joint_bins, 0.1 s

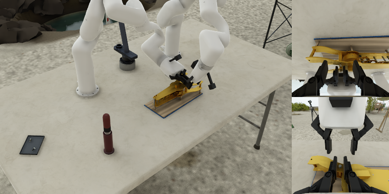R joints 39 24 27 134 -114 74 154, 436 46 111, 97 5 -25, 5 -100 -1, 15. L joints 5 36 30 89 -5 79 35, 498 47 121, -39 0 -92, 0 -100 0, 60. Camera 1324 -1012 1020, -60 53 -60, 65 76 2

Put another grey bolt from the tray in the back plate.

128 126 128 128 129 127 127 44 128 128 128 128 128 128 128 173
